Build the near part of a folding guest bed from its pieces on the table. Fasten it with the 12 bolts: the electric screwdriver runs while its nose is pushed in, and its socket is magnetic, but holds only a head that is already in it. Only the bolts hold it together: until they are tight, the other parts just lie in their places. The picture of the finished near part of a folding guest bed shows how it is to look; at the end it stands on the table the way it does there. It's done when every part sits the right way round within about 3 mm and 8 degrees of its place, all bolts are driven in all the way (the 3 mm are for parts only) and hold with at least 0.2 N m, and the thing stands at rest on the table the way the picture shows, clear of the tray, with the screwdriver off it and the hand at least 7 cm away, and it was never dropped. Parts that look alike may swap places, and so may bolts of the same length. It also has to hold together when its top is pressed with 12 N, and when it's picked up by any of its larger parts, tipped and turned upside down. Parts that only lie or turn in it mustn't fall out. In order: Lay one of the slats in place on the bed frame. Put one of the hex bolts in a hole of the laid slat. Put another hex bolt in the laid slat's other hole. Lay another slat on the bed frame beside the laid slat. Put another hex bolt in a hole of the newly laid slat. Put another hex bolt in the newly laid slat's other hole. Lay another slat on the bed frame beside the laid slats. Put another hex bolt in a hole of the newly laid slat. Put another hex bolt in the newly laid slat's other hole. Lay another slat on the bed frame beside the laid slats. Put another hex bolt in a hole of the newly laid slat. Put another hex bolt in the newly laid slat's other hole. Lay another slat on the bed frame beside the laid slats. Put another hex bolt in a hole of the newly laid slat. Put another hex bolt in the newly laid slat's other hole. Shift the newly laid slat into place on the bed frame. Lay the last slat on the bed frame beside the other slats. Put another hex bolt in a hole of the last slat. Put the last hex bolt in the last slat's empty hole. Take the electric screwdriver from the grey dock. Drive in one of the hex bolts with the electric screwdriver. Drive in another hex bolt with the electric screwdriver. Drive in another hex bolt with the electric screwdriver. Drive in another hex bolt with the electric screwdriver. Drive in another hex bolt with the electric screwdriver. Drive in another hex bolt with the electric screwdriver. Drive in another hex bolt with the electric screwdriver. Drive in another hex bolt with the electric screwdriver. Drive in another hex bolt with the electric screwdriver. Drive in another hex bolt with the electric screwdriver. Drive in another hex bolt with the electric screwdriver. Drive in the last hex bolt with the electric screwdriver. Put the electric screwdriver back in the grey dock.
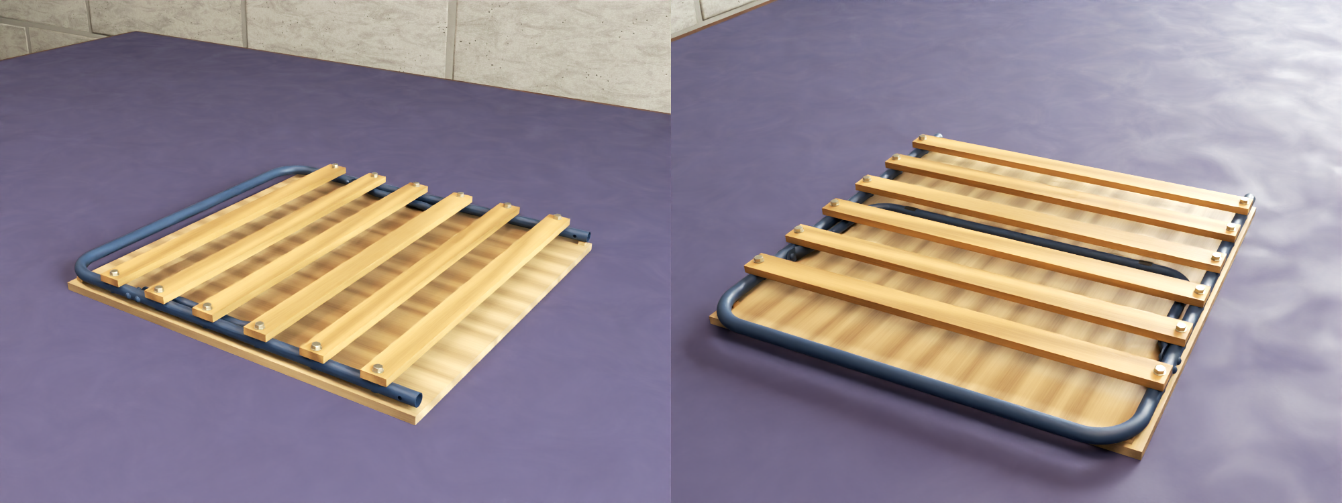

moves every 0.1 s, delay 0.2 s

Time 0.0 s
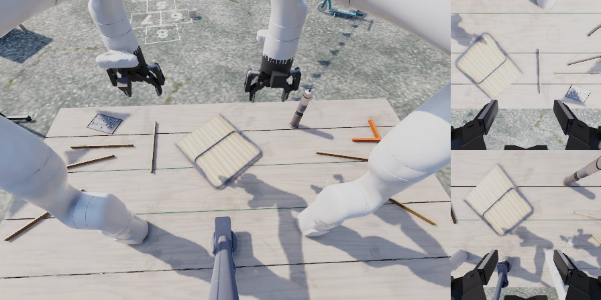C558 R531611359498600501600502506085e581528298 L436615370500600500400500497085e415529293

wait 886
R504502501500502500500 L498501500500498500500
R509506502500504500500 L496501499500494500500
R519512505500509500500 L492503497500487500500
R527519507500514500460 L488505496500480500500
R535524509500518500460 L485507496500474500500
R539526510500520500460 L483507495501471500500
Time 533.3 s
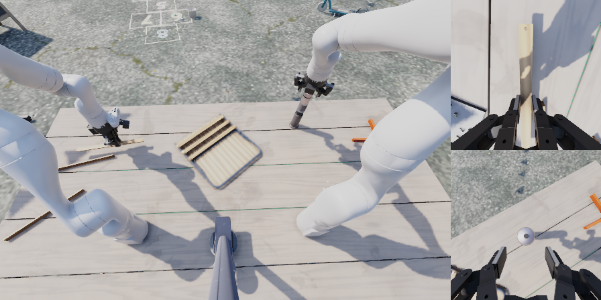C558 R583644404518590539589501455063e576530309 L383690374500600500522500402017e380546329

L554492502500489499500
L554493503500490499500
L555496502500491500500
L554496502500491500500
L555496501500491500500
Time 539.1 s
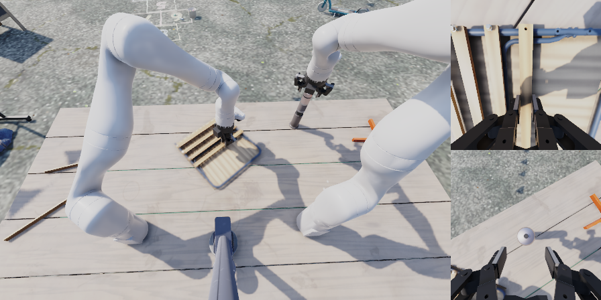C558 R583644404518590539589501455063e576530309 L499697377500600500566500425017e454560348

hold
hold
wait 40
L500500500500499500515
L500500500500499500508
L500500500500500500500
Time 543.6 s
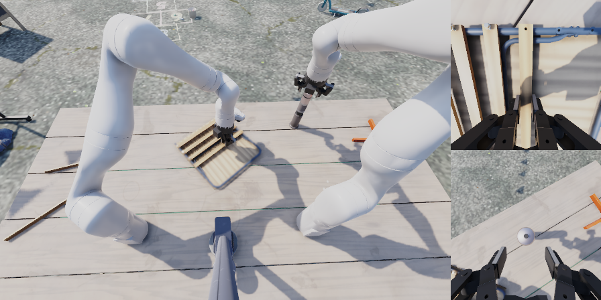C558 R583644404518590539589501455063e576530309 L499697377500600500566500425017e454560348

hold
L500499500
L500494500
L499487501
L491481503
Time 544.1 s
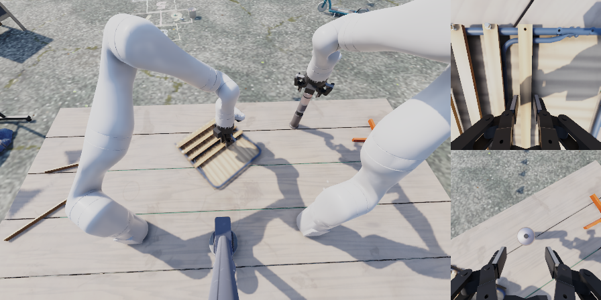C558 R583644404518590539589501455063e576530309 L499697377500600500566500425025e454560348

L479479504
L464481508500501500500
L454485511500502501485
L447490513499503501500
L447493512499503500500
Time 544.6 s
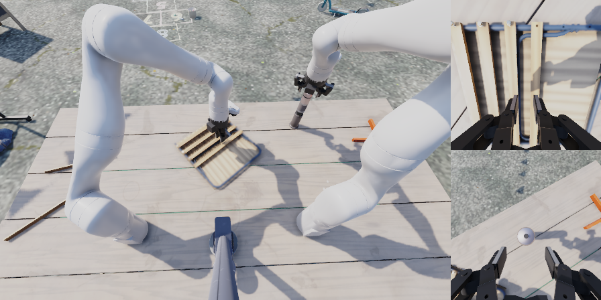C558 R583644404518590539589501455063e576530309 L489688380500600501565501424025e443553345

L446494512499503500500
L447494511499504500500
L447494512500505500500
L446496513500506501500
L446497513500506501500
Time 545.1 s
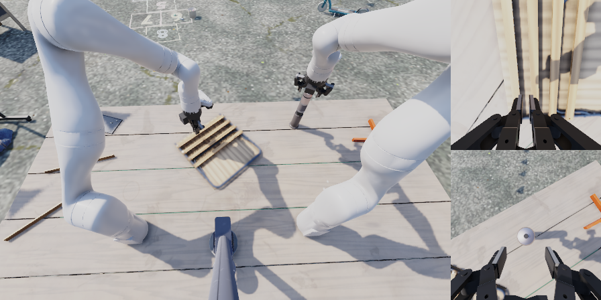C558 R583644404518590539589501455063e576530309 L461684386499600500560500420010e424548344

L447499512499507501500
L447500512500507501500
L448500513500508500500
L446501513501508500500
L445501514501509500500
